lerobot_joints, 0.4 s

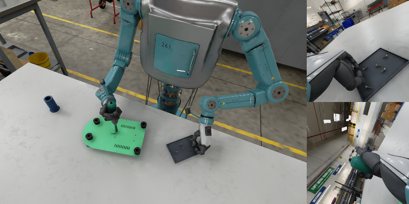R joints 8 12 -11 91 131 -43 -3, 479 -82 980, 1 89 45, 100 1 -5, 0, tips 66 96 78, 21 38 85, 4 32 68. L joints 18 49 -59 122 -9 -78 110, 396 233 768, 20 -18 -96, -80 -60 -6, 1, tips 18 -35 106, 18 -59 108, 6 -43 74. Torso joints 312. Base. Camera 790 129 1490, -61 -19 -77, -38 92 7
{"right_j1.pos": 8.2, "right_j2.pos": 11.9, "right_j3.pos": -11.1, "right_j4.pos": 90.8, "right_j5.pos": 131.3, "right_j6.pos": -42.8, "right_j7.pos": -3.4, "right_grip.pos": 0, "right_thumb_x.pos": 65.5, "right_thumb_y.pos": 95.9, "right_thumb_z.pos": 77.9, "right_index_x.pos": 20.9, "right_index_y.pos": 37.9, "right_index_z.pos": 85.0, "right_middle_x.pos": 4.4, "right_middle_y.pos": 31.9, "right_middle_z.pos": 68.2, "left_j1.pos": 18.5, "left_j2.pos": 49.1, "left_j3.pos": -59.1, "left_j4.pos": 121.8, "left_j5.pos": -9.4, "left_j6.pos": -78.3, "left_j7.pos": 110.4, "left_grip.pos": 1, "left_thumb_x.pos": 17.7, "left_thumb_y.pos": -34.7, "left_thumb_z.pos": 106.2, "left_index_x.pos": 18.4, "left_index_y.pos": -59.3, "left_index_z.pos": 108.2, "left_middle_x.pos": 5.8, "left_middle_y.pos": -43.0, "left_middle_z.pos": 73.9, "t1.pos": 311.7, "forward.pos": 0.0, "left.pos": 0.0, "turn_left.pos": 0.0}

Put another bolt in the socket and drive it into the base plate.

{"right_j1.pos": 8.3, "right_j2.pos": 11.6, "right_j3.pos": -10.9, "right_j4.pos": 89.9, "right_j5.pos": 131.4, "right_j6.pos": -43.4, "right_j7.pos": -4.0, "right_grip.pos": 0, "right_thumb_x.pos": 64.5, "right_thumb_y.pos": 96.0, "right_thumb_z.pos": 80.3, "right_index_x.pos": 21.7, "right_index_y.pos": 37.8, "right_index_z.pos": 73.9, "right_middle_x.pos": 5.3, "right_middle_y.pos": 36.1, "right_middle_z.pos": 59.2, "left_j1.pos": 18.5, "left_j2.pos": 49.0, "left_j3.pos": -59.1, "left_j4.pos": 121.7, "left_j5.pos": -9.3, "left_j6.pos": -78.3, "left_j7.pos": 110.4, "left_grip.pos": 1, "left_thumb_x.pos": 17.7, "left_thumb_y.pos": -35.0, "left_thumb_z.pos": 106.4, "left_index_x.pos": 17.9, "left_index_y.pos": -59.1, "left_index_z.pos": 108.1, "left_middle_x.pos": 6.2, "left_middle_y.pos": -42.9, "left_middle_z.pos": 73.3, "t1.pos": 311.7, "forward.pos": 0.0, "left.pos": 0.0, "turn_left.pos": 0.0}
